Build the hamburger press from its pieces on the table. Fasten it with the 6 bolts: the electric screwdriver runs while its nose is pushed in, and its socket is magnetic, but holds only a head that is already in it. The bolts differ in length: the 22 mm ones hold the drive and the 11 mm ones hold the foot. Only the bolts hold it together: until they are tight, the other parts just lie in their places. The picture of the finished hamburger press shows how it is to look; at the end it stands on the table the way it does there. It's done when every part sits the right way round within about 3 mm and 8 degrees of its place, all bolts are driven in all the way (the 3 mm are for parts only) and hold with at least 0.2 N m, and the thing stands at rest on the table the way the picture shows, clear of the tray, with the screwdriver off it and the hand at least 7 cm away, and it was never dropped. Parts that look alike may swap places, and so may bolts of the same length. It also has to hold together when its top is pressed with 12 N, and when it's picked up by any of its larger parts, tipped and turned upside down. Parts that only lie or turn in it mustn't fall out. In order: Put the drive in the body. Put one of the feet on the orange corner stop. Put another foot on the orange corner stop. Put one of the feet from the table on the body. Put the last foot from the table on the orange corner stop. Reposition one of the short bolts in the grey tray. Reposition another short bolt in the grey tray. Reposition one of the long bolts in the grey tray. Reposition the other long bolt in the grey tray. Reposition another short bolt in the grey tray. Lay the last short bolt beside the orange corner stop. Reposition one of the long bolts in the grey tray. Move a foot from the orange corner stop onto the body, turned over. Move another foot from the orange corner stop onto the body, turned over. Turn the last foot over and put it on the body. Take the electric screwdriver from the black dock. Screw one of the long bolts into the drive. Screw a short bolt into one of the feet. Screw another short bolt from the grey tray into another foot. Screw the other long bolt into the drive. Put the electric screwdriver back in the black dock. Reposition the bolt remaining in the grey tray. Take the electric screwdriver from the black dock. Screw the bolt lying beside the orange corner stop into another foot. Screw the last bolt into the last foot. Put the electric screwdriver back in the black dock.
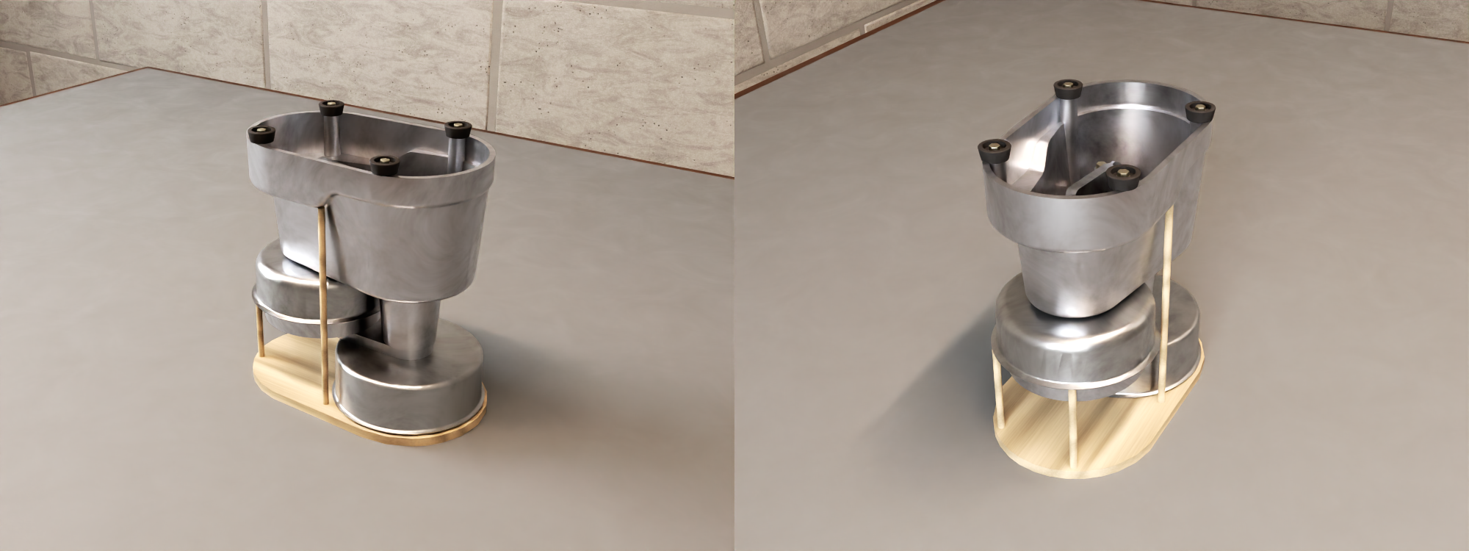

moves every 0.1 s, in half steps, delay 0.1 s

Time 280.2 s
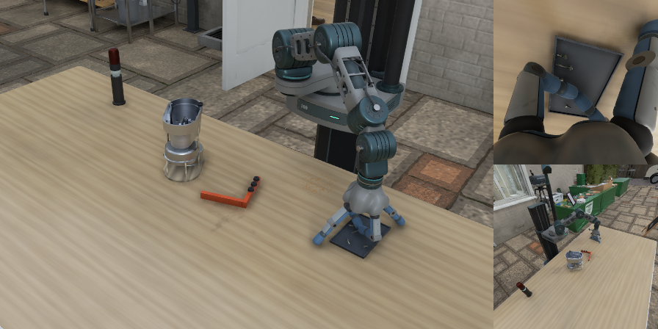C533 R577725517500600500534501406000t500491628i620500642m500509628r381500642e558621573

Ri499500500
hold
Rm500499499
hold
hold
hold
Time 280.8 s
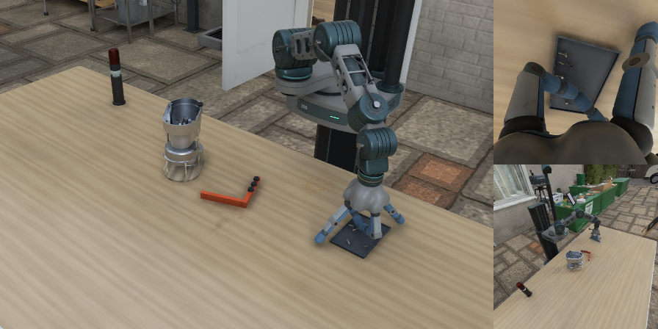C533 R577723516500600501534501406000t500491628i619500643m500509628r385500645e558620574

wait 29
Rm500499500
hold
hold
Rt500501499
Rm500498499
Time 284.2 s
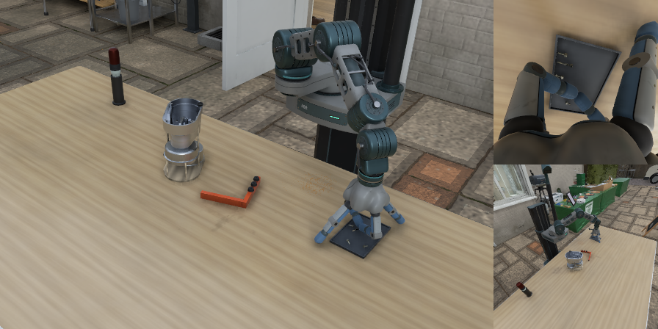C533 R577723516500600501534501406000t500491627i619500643m500509628r385500645e558620574

hold
hold
hold
hold
R500494502500492500500i501500499
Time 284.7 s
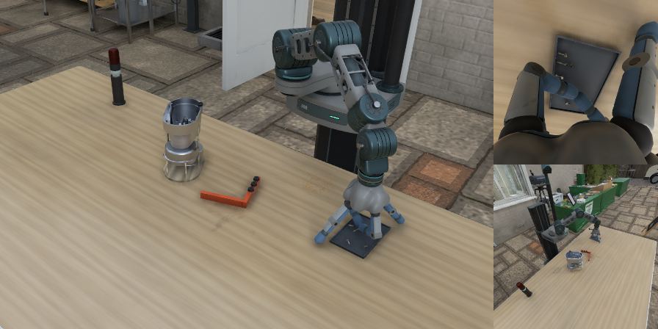C533 R577723516500600501534501406000t500491627i619500643m500509629r385500645e558620574

R502486502500480500500r499500499
R507484503500460500500
R511488504500444500500i501500499r498500498
R512492506500434500500
R512494506500432500500i501500499r498500499
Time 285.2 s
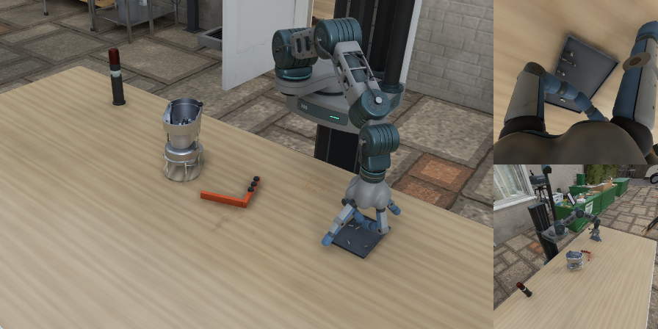C533 R578721517500600500558501418000t500491627i619500642m500509629r384500644e558618575

R512498506500432500500i501500499e503506505
R512500506500430500500r499500499
R511498504500430500500i501500499r499500499
R511498504500432500500r497500498
R511498504500432500500m500498498
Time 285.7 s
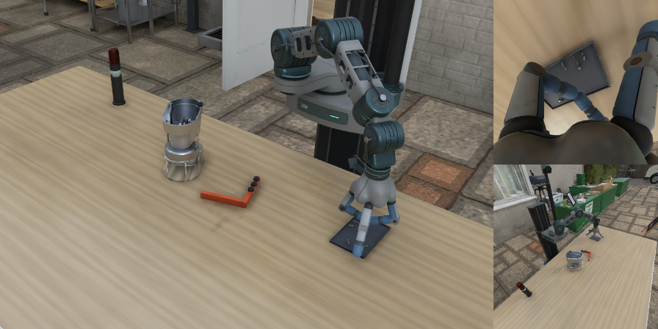C533 R581720518499600500595500469000t500491627i620500641m500509629r381500643e559618576

R509498504500432500500i499500501
R509500504500430500500i498500501
R509500504500430500500i499500501
R511500504500432500500e503506505
R511500504500432500500
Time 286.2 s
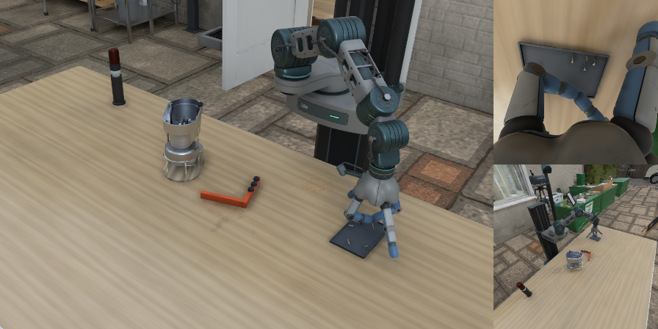C533 R583720518500600500595500532000t500491627i619500642m500509628r379500641e560618576

R510502506500430500500
R510502506500430500500i501500499
R512502506498432500500
R511500504498432500500t500501500
R511500504500432500500i499500500
